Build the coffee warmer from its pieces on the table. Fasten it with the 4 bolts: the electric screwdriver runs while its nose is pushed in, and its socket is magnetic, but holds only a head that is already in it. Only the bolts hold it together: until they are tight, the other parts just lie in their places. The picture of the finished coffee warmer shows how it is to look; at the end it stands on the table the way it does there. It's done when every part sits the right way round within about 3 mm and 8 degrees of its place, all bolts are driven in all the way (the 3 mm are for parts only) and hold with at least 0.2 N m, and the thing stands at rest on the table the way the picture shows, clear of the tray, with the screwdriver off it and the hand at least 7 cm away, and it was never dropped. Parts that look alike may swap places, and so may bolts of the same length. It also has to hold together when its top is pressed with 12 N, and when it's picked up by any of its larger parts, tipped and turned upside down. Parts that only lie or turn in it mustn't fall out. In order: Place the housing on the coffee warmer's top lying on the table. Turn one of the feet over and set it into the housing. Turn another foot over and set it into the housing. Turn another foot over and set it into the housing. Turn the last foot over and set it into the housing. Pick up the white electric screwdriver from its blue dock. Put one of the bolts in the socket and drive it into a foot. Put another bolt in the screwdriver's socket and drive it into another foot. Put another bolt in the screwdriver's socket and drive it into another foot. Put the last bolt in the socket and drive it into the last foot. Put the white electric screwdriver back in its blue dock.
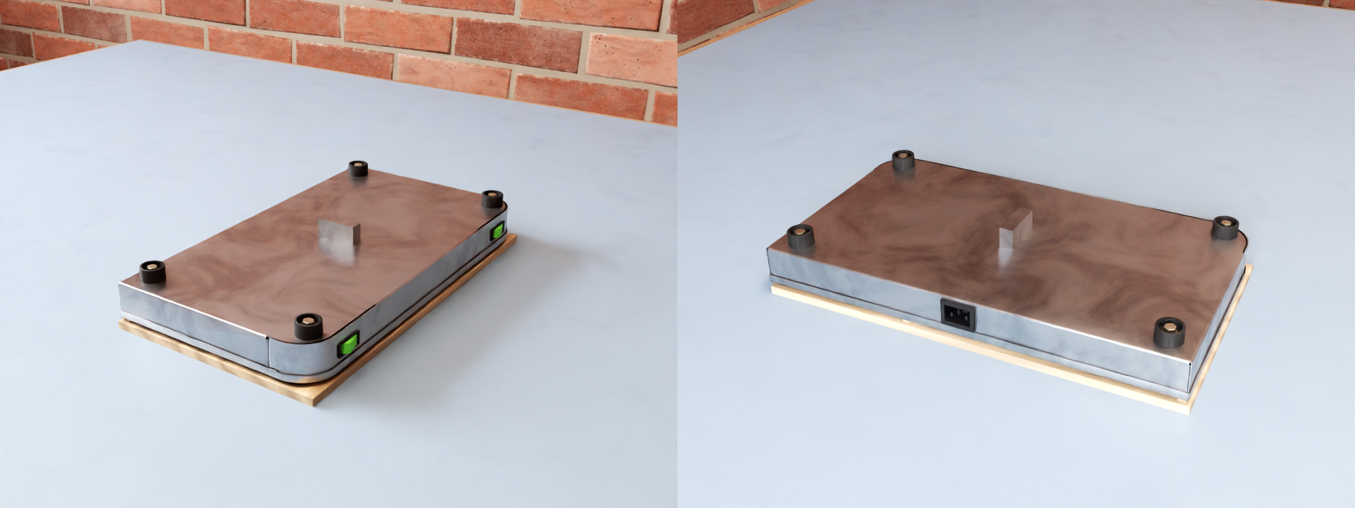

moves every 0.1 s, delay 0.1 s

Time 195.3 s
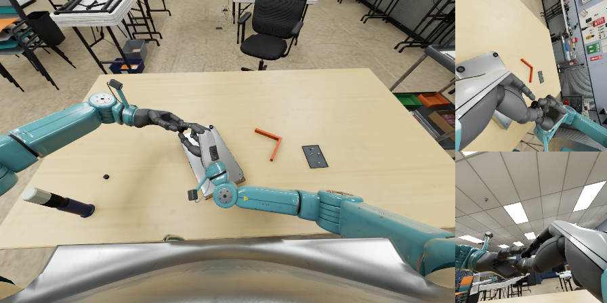C557 R468589326422508562533421552006t515531625i516560625m507544567e568599270 L465589329580492440449439440013t515473624i515434625m507456569e387562277 E499558

L499500501i500499500
R502500499 L497500503
R504501497 L492501504500499502500m499500502e501504499
R506502495499500498500 L487503505500499503500
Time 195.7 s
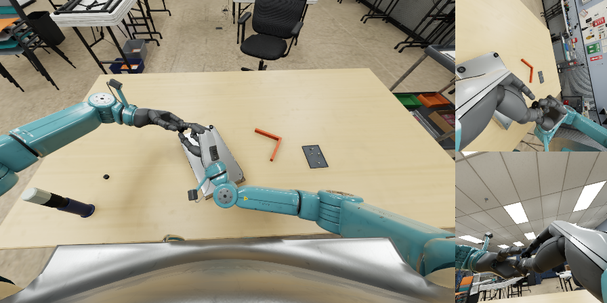C557 R468589326422508562533421552006t515531625i516560625m507544567e568599270 L464589330580492441449439440013t515473624i515433625m507457572e387562278 E499558

R507505493497499494500 L481506503500497506500
R507508492495498491500 L477508501500495509500m500499501
R507510491493498488500e518498498 L473511497501493513500
R506511490492498486500 L472512494501492515500
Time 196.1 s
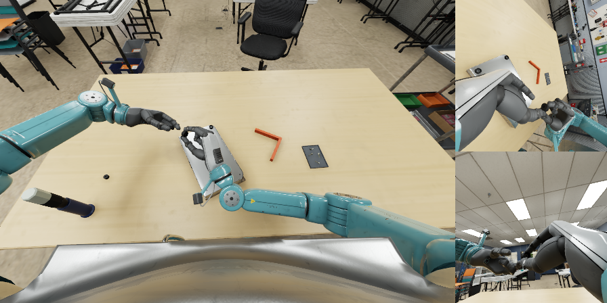C557 R471591323422516560526421556006t515531625i516560625m507544567e573600268 L457592331583499444457435437014t515473624i515433625m506457574e384561275 E499558

R505512490492497485500 L471513492500491517500
R506514490491497484500 L471513491500491517500
R506514491491497484500 L471513492501491517500
R505514491491497484500 L472513493501491517500
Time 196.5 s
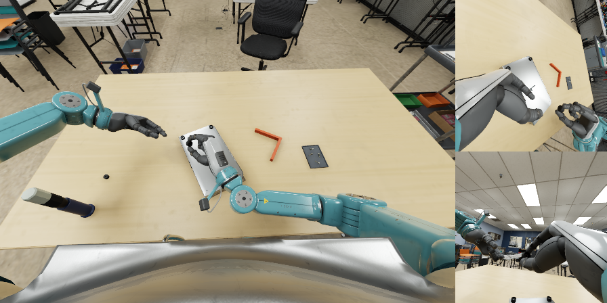C557 R474598319426540554508425566006t515531625i516560625m507544567e580598268 L445598329587520455482428433014t515473624i515432625m506456574e376555266 E499558

R505514491491497484500 L472512492500491517500
R505515490491497484500e507490513 L472513491500492517500
R505515490491497484500 L472513491501492517500
R505515490491497484500 L473514491501491517500
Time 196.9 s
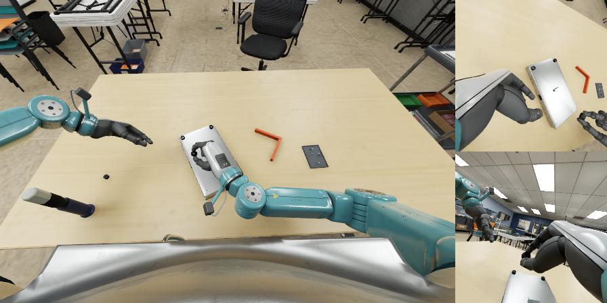C557 R476604315436562544488435575006t515531625i516560625m507544567e583595271 L433604326585542467509428432014t515473624i515432625m506456574e370548258 E499558

R504515491491497484500 L473513492500491517500
R504515491491497484500 L473513494500491517500
R504515491491497483500 L473513494501491517500
R503515491491497483500e492490516 L473513492501491517500
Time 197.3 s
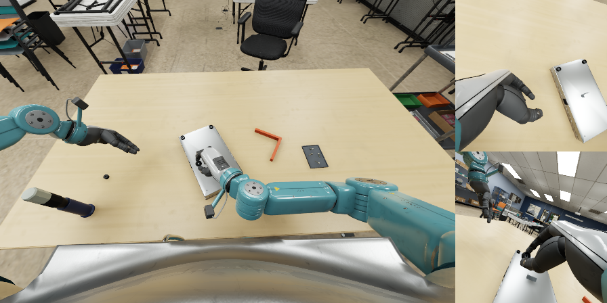C557 R479612310450581532472450582006t515531625i516560625m507544567e583592276 L421610323575562478535434434014t515473624i515432625m506456574e368544252 E499558

R503515491491497484500 L473513491500491517500
R504516491491497484500 L475514492500492517500
R504515491491497484500 L475515492500492517500
R504515491491497484500 L473515493501491517500
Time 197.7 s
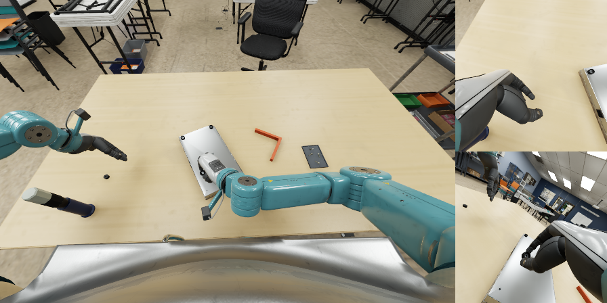C557 R481619306470594519458469585006t515531625i516560625m507544567e579589282 L409617320560579487558446439014t515473624i515432625m506456574e366542248 E499558

R503516491492497485500 L473515492501491517500
R503517491492497486500e485496509 L474515492500491517500
R502517493494498489500 L474515493500491517500
R502516496495499492500 L474516493500491517500
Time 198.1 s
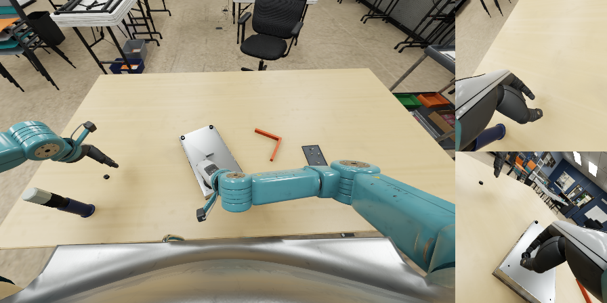C557 R483626301491599506450490586006t515531625i516560625m507544567e573587285 L397624318540591495577463448014t515473624i515432625m506456574e366543246 E499558

R501513498497499495500 L474516493501491517500
R500509499 L474516493501491517500
R499506500500500499500 L476517494500492516500
L478517495500492515500e505510513
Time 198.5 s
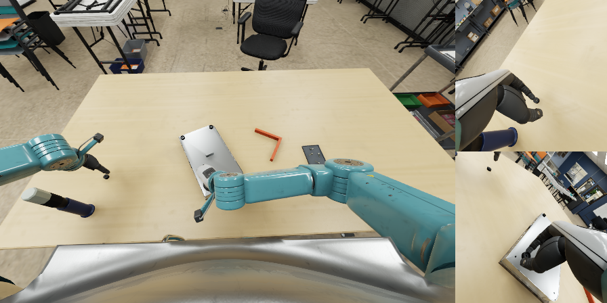C557 R484632300499600501448498585006t515531625i516560625m507544567e571587286 L385630315518598500590484458014t515473624i515432625m506456574e367546248 E499558

L483517496500494512500
L487516498500496509500
L492515498500497505500
L497511499
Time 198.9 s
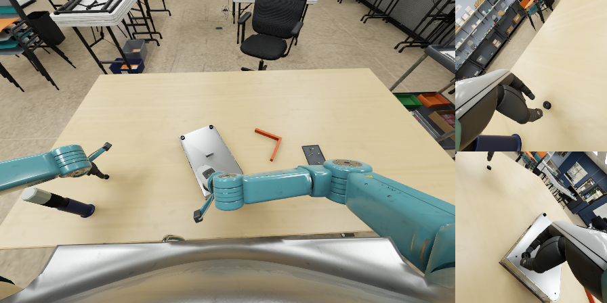C557 R484632300499600502448498585006t515531625i516560625m507544567e571588285 L377638313500600501594500467014t515473624i515432625m506456574e369550252 E499558

L500506500500500501500
L501503500
Rt500505498 L500501500
hold
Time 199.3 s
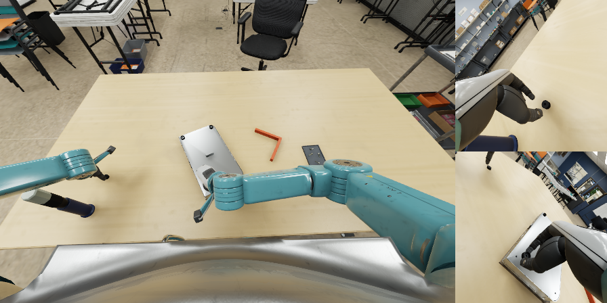C557 R484632300499600502448498585006t515531625i516560625m507544567e571588285 L376641313498600501595502468014t515473624i515432625m506456574e370552253 E499558

hold
hold
Rt501505499
hold
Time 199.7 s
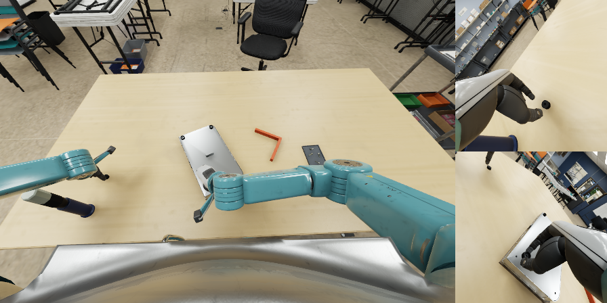C557 R484632300499600502448498585006t515531624i516560625m507544567e571588285 L376641313498600501595502468014t515473624i515432625m506456574e370552253 E499558

hold
hold
hold
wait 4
R499502499
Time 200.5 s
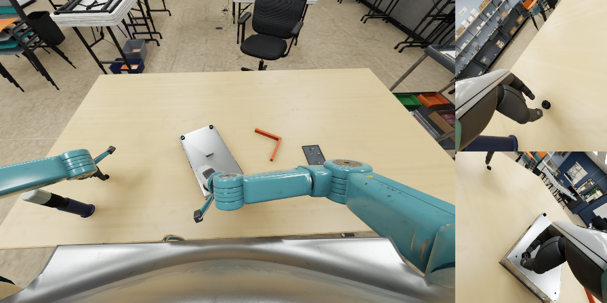C557 R484632300499600502448498585006t515531624i516560625m507544567e571588285 L376641313498600501595502468014t515473624i515432625m506456574e370552253 E499558

R497503498
R495505498
R495506498
R496507498
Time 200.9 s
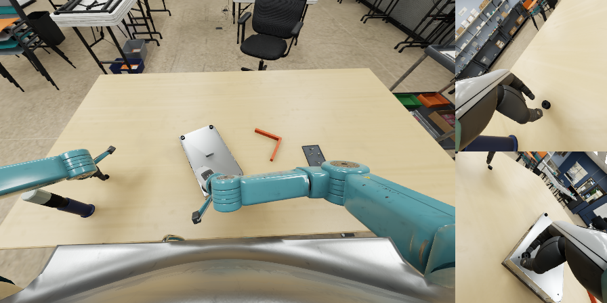C557 R482634299499600501448498585006t515531624i516560625m507544567e569588285 L376641313498600501595502468014t515473624i515432625m506456574e370552253 E499558

R497506498
R499505499
R500504499
R500503500
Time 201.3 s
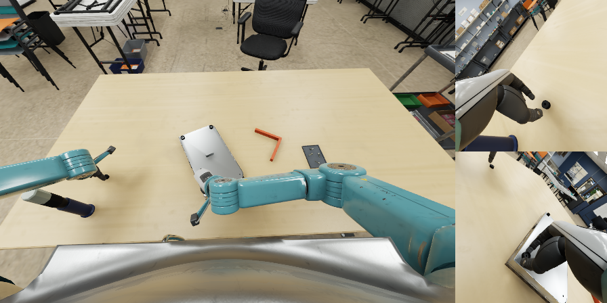C557 R482636299499600502448498585006t515531624i516560625m507544567e568589284 L376641313498600501595502468014t515473624i515432625m506456574e370552253 E499558

R500502500t500504499i500496499
Rt500502500i500498500
Rt500499500i500501500
Ri500501500
